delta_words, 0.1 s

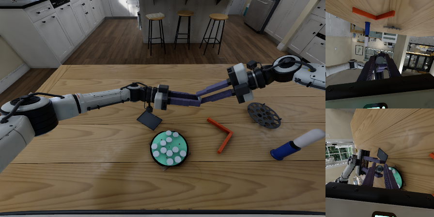R 156 358 360, -80 59 14, 54 80 -27, 26. L 138 368 352, 99 6 -10, 8 27 96, 37. Base. Head 0 50. Camera 547, 0 77 64, 100 0 0

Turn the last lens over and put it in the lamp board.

R close 3 L right 0 tipaway 0 close 1 B500500500
